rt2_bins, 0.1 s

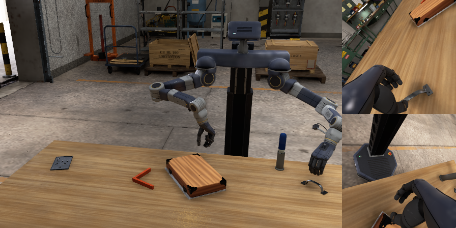R 356 -192 99, 26 -24 -94, -53 77 -35, 28, tips 15 25 124, 24 68 126, 6 68 125, -10 40 66, -21 39 59. L 549 369 101, 0 0 -100, -72 70 0, 38, tips 14 -20 125, 21 -73 125, 4 -73 126, -12 -74 122, -28 -76 109. Base. Camera 2112 -35 946, -92 -17 -35, -18 98 -1

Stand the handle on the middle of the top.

0 128 128 128 128 128 128 180 128 128 128 128 128 128 128 128 128 128 128 128 128 128 128 128 128 126 128 128 128 161 129 126 128 128 129 128 128 129 128 128 130 128 128 130 128 128 128 128
